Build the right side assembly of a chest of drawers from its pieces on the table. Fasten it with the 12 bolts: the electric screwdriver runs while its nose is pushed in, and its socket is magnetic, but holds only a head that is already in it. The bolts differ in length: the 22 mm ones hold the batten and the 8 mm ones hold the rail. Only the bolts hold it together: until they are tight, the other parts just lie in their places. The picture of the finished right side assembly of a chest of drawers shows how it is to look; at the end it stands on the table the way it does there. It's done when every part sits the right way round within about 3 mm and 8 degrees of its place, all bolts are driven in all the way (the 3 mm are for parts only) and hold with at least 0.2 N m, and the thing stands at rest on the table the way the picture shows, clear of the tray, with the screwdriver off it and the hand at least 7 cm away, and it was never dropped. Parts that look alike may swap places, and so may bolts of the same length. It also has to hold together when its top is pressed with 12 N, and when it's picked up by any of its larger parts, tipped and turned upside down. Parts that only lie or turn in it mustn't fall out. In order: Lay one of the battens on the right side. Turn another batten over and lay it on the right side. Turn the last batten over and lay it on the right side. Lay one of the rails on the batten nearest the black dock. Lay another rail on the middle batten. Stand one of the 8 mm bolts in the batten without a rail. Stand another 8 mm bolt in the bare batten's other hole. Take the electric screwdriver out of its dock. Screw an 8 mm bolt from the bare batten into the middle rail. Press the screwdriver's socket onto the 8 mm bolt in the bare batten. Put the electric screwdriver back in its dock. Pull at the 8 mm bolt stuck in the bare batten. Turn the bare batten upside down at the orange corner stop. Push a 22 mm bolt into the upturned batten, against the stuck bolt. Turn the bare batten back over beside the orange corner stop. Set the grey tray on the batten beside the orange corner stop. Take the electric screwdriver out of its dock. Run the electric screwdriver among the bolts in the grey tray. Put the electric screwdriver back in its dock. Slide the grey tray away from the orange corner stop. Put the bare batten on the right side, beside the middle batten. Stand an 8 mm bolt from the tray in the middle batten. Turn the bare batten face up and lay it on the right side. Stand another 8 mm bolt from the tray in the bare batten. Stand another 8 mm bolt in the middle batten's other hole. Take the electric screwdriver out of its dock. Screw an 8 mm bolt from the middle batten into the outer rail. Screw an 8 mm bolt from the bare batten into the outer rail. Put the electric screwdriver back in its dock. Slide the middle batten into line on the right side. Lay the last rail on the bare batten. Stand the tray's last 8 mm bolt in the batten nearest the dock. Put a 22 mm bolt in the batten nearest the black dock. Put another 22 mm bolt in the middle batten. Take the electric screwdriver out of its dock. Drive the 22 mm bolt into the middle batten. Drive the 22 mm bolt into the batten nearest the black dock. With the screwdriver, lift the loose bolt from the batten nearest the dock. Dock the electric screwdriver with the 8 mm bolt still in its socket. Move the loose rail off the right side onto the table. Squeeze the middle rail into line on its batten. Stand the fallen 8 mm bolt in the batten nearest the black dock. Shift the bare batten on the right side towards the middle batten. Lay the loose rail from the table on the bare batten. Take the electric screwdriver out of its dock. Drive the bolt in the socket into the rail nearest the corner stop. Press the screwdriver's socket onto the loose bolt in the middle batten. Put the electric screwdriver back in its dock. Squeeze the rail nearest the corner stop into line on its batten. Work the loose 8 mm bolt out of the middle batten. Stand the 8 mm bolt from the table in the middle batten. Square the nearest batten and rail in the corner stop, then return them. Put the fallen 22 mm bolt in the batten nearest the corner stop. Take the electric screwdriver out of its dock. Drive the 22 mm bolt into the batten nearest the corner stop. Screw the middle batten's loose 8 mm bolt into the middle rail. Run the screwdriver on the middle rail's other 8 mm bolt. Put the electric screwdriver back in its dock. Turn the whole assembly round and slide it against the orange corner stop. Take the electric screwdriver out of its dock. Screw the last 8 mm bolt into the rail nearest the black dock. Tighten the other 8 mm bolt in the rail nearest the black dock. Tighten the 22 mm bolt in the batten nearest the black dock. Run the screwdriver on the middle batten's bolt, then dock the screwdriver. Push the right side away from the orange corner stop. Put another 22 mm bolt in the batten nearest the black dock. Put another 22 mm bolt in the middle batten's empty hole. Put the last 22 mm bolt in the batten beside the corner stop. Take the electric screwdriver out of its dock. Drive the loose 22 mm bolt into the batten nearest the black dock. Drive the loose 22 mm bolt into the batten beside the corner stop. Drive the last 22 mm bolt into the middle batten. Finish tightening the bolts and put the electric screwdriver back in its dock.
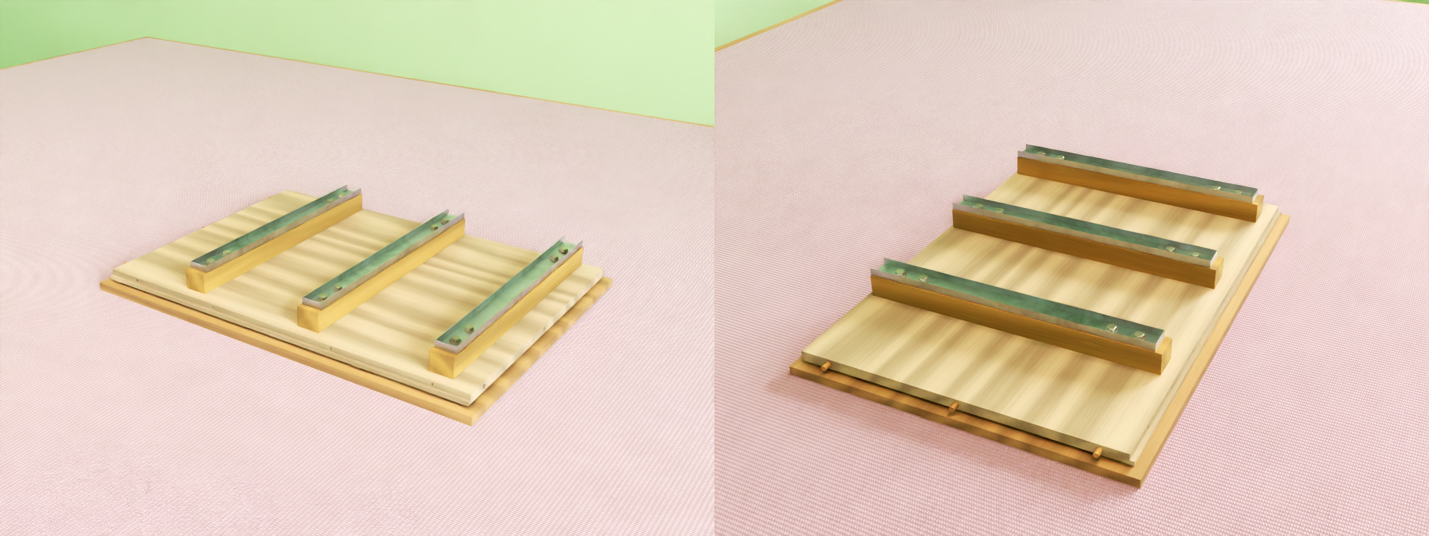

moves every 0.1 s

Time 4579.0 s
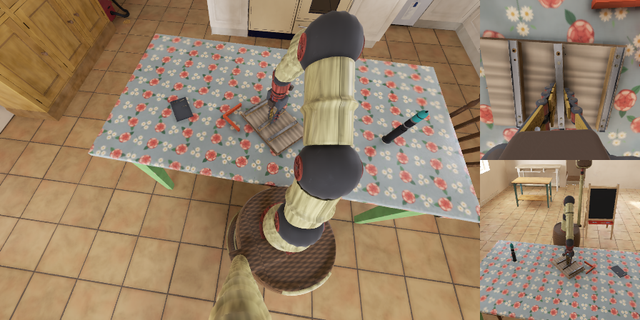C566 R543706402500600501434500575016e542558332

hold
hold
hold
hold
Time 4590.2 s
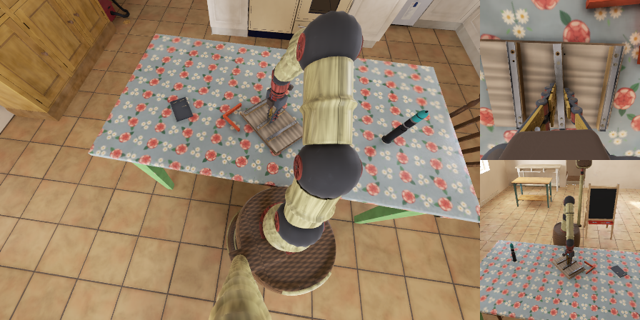C566 R542706403500600500436500577016e542559333

hold
hold
hold
hold
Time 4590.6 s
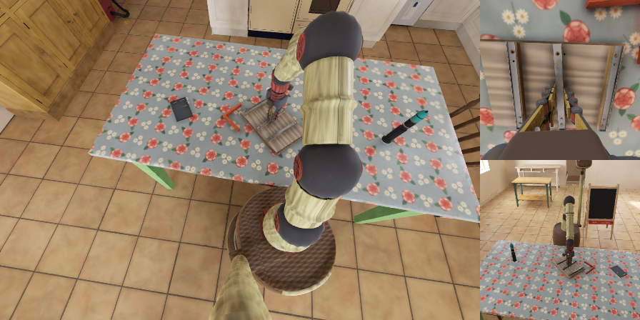C566 R542706403500600500436500577016e542559333

hold
hold
hold
hold
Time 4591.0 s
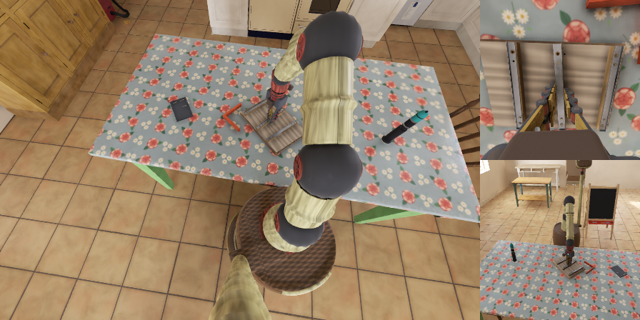C566 R542706403500600500436500577016e542559333

hold
hold
hold
hold
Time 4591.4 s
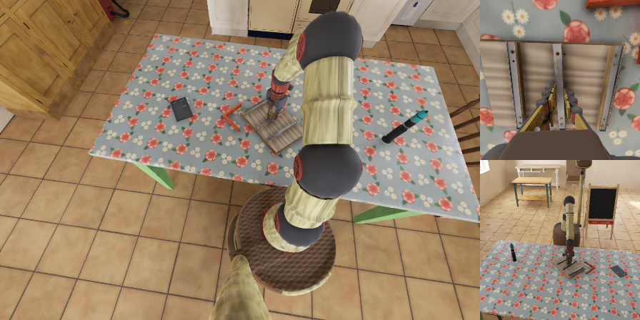C566 R542706403500600500436500577016e542559333

hold
hold
hold
hold
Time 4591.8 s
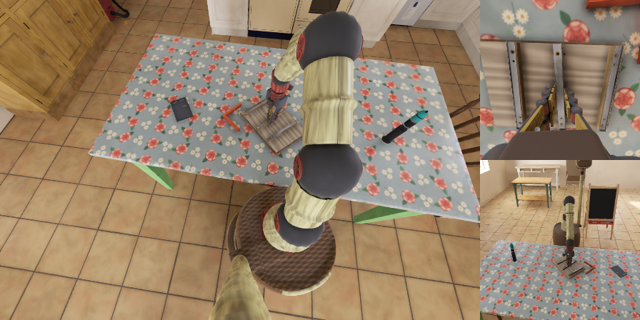C566 R542706403500600500436500577016e542559333

hold
hold
hold
hold
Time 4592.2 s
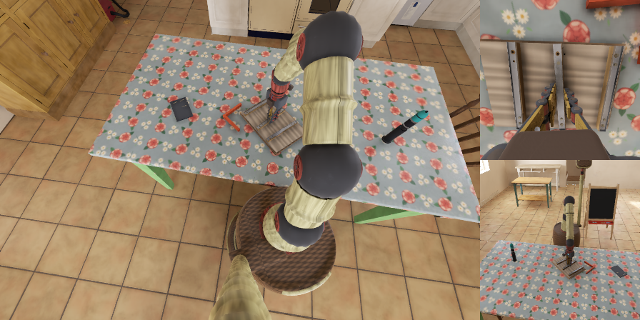C566 R542706403500600500436500577016e542559333

hold
hold
hold
hold
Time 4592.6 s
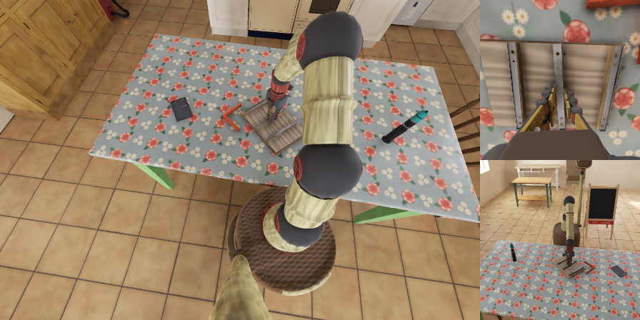C566 R542706403500600500436500577016e542559333

hold
hold
hold
hold
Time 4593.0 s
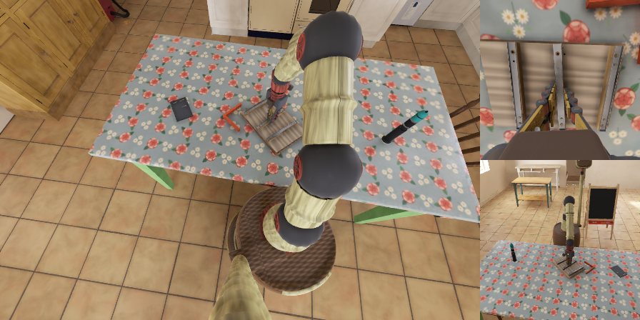C566 R542706403500600500436500577016e542559333

hold
hold
hold
hold
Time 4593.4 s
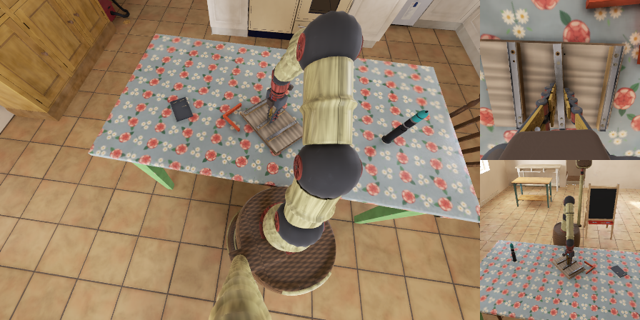C566 R542706403500600500436500577016e542559333

hold
hold
hold
hold
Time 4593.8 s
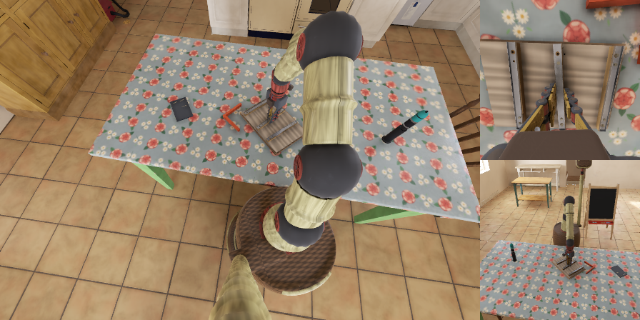C566 R542706403500600500436500577016e542559333

hold
hold
hold
hold
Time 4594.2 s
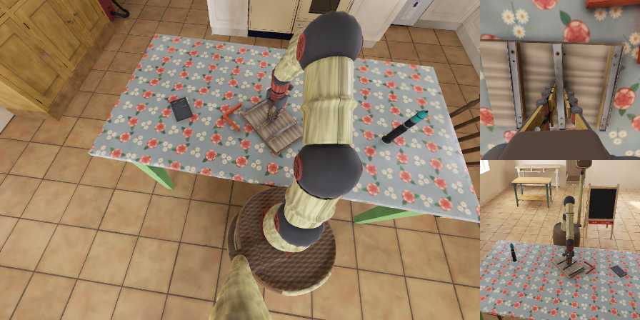C566 R542706403500600500436500577016e542559333

hold
hold
hold
hold
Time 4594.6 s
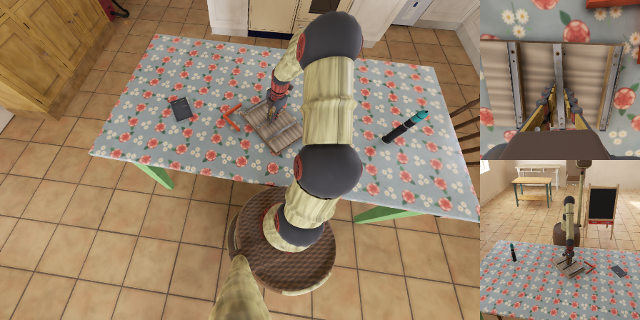C566 R542706403500600500436500577016e542559333

hold
hold
hold
hold
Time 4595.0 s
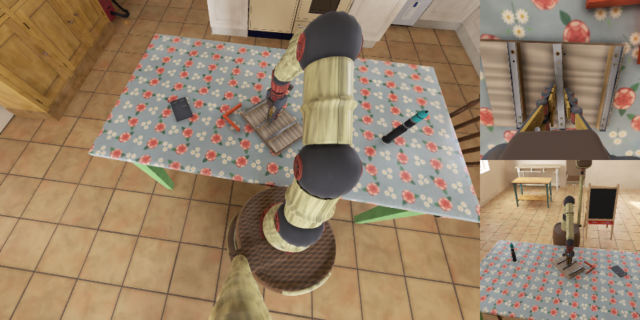C566 R542706403500600500436500577016e542559333

hold
hold
hold
hold
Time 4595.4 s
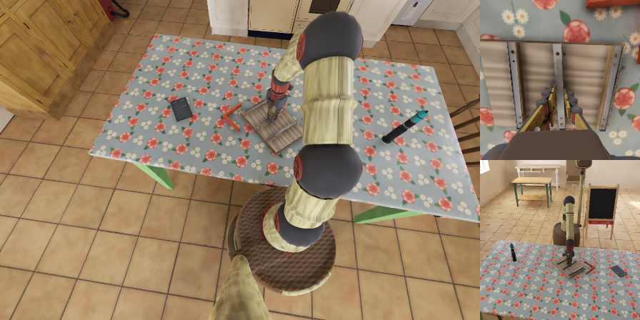C566 R542706403500600500436500577016e542559333

hold
hold
hold
hold
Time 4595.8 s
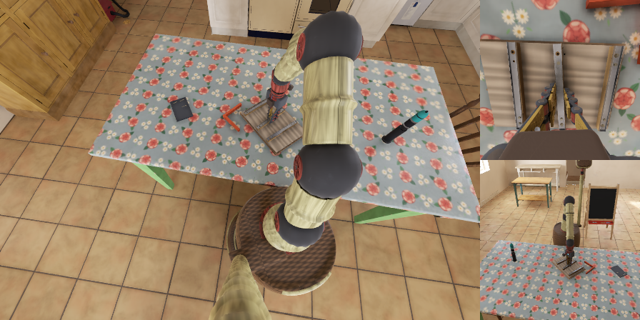C566 R542706403500600500436500577016e542559333

hold
hold
hold
hold
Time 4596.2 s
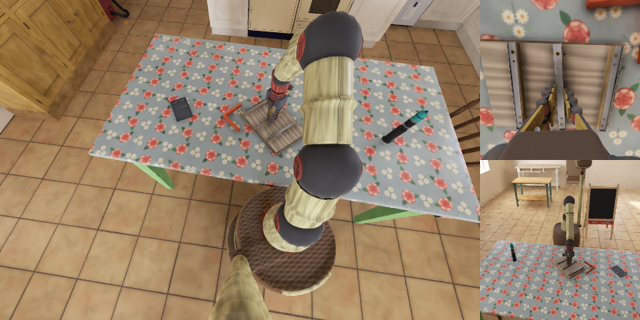C566 R542706403500600500436500577016e542559333

hold
hold
hold
hold
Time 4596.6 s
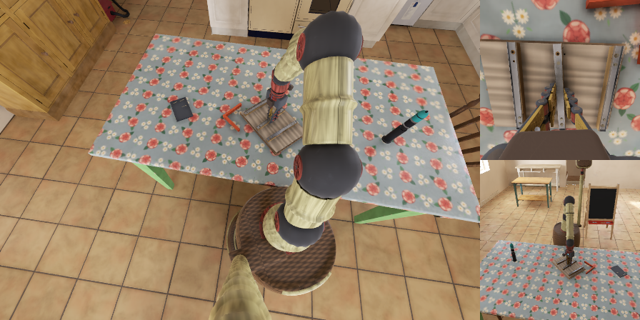C566 R542706403500600500436500577016e542559333

hold
hold
hold
hold
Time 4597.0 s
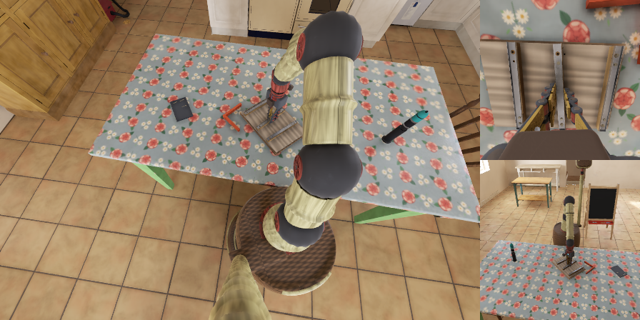C566 R542706403500600500436500577016e542559333

hold
hold
hold
hold
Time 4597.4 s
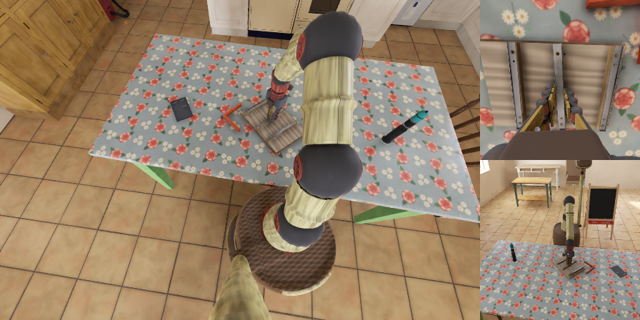C566 R542706403500600500436500577016e542559333

hold
hold
hold
hold
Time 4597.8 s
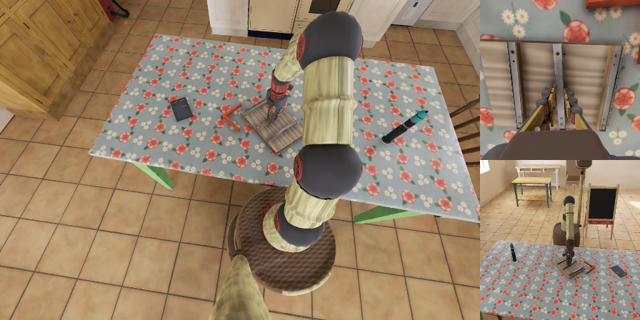C566 R542706403500600500436500577016e542559333

hold
hold
hold
hold
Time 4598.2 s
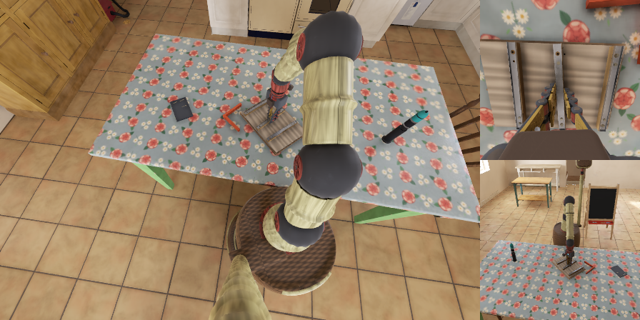C566 R542706403500600500436500577016e542559333

hold
hold
hold
hold
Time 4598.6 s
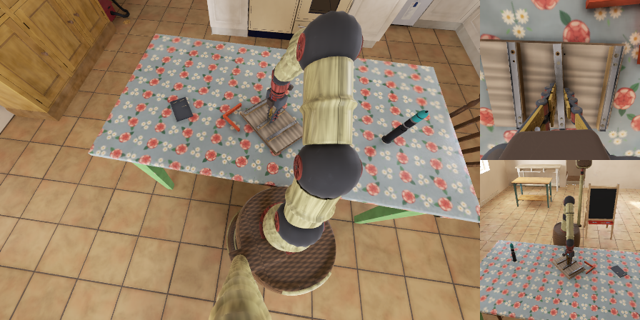C566 R542706403500600500436500577016e542559333

hold
hold
hold
hold
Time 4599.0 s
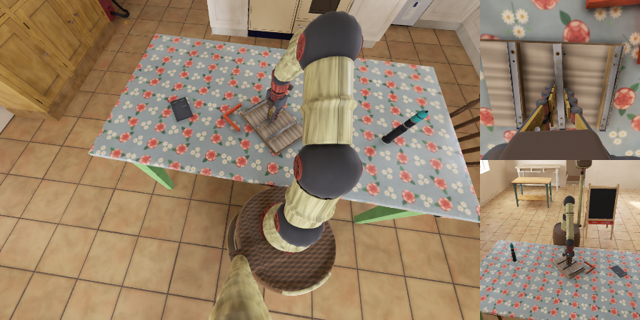C566 R542706403500600500436500577016e542559333

hold
hold
hold
hold
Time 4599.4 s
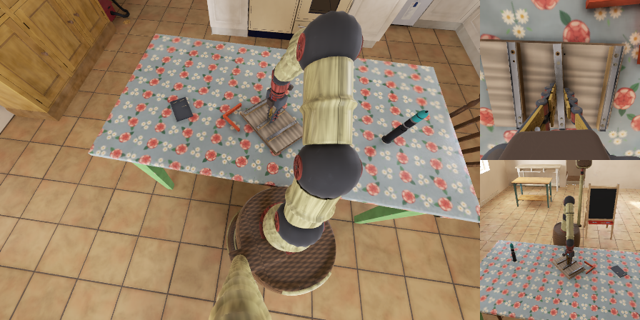C566 R542706403500600500436500577016e542559333

hold
hold
hold
hold
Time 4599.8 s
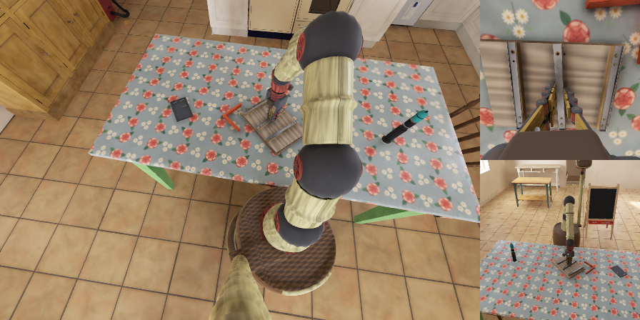C566 R542706403500600500436500577016e542559333

hold
hold
hold
hold
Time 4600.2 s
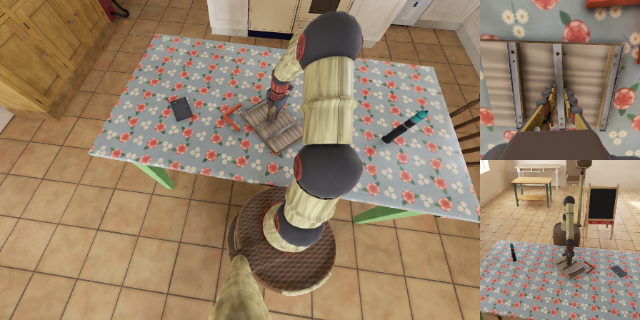C566 R542706403500600500436500577016e542559333

hold
hold
hold
hold
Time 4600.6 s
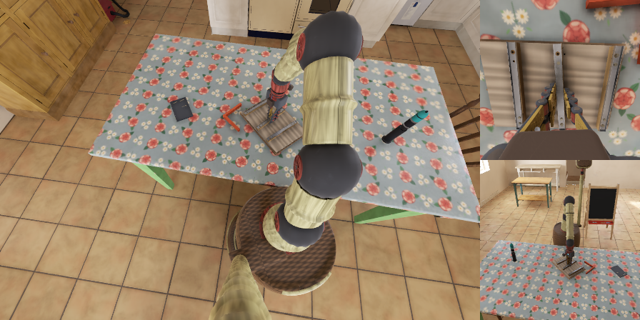C566 R542706403500600500436500577016e542559333

hold
hold
hold
hold
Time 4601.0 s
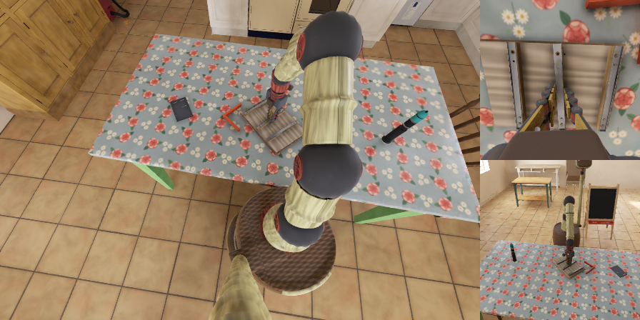C566 R542706403500600500436500577016e542559333

hold
hold
hold
hold
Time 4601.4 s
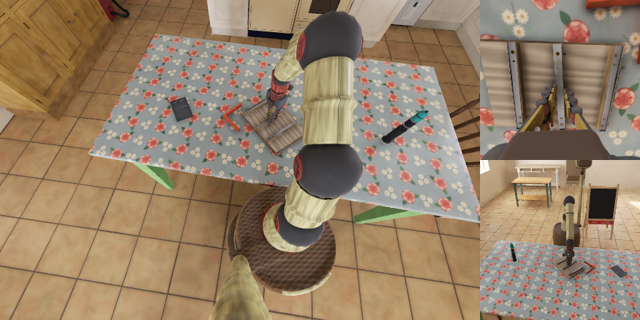C566 R542706403500600500436500577016e542559333

hold
hold
hold
hold
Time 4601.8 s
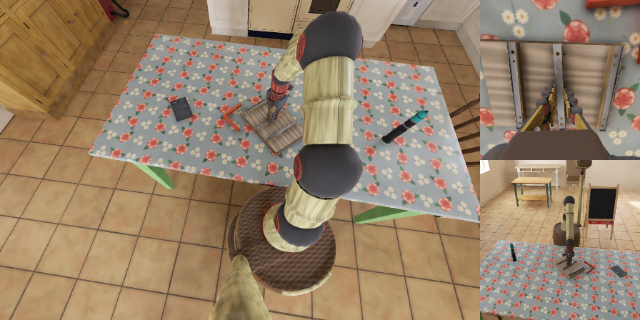C566 R542706403500600500436500577016e542559333

hold
hold
hold
hold
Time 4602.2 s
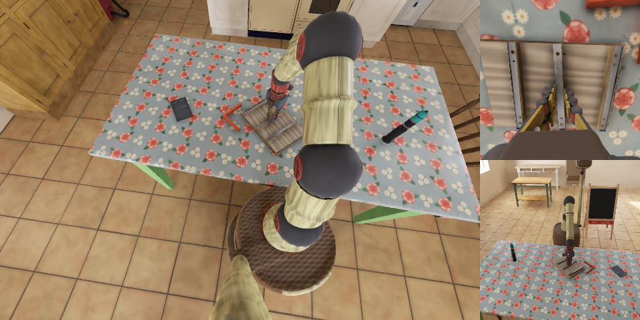C566 R542706403500600500436500577016e542559333

hold
R500498499
R500498498500500501500
hold
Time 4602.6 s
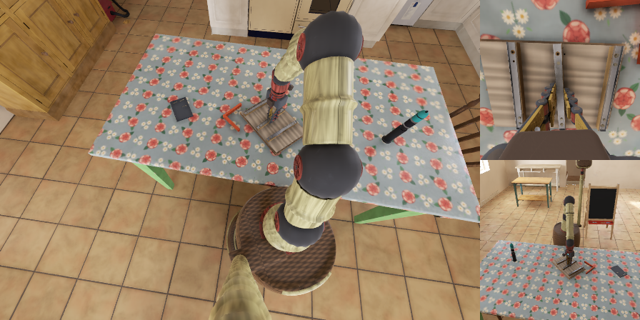C566 R542706403499600500436499577016e542559333

hold
hold
hold
hold
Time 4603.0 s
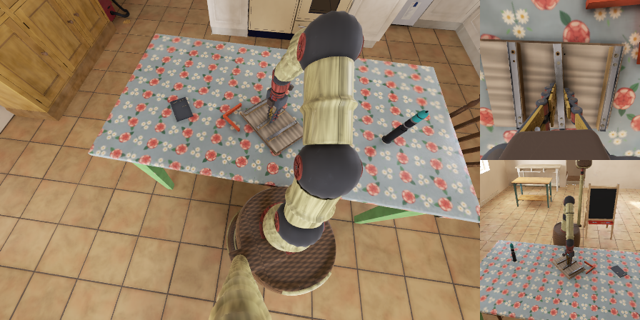C566 R542706403499600500436499577016e542559333

hold
hold
hold
hold
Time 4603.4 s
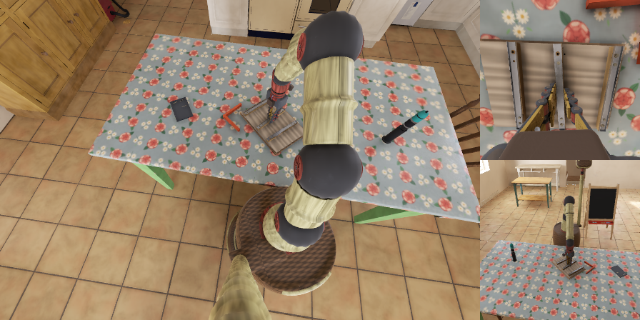C566 R542706403499600500436499577016e542559333

hold
hold
hold
hold
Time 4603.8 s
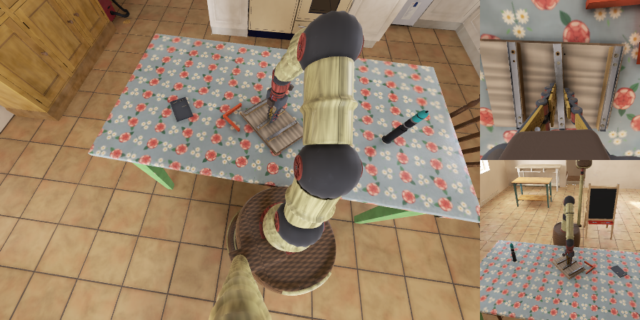C566 R542706403499600500436499577016e542559333

hold
hold
hold
R500497499
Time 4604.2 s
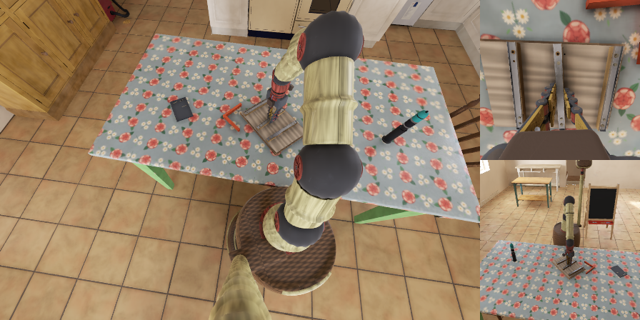C566 R542706403499600500436499577016e542559333

hold
R501497499500500501500
hold
hold
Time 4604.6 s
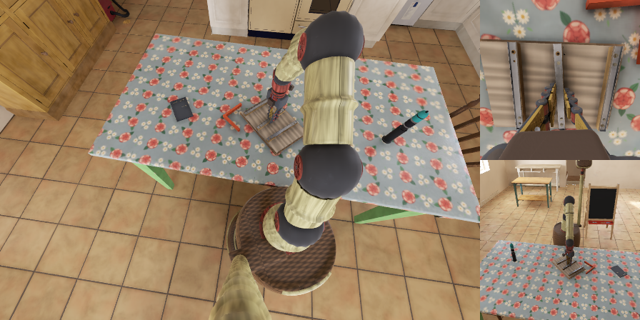C566 R542706403499600500436499577016e543559333

R500496499
hold
hold
hold
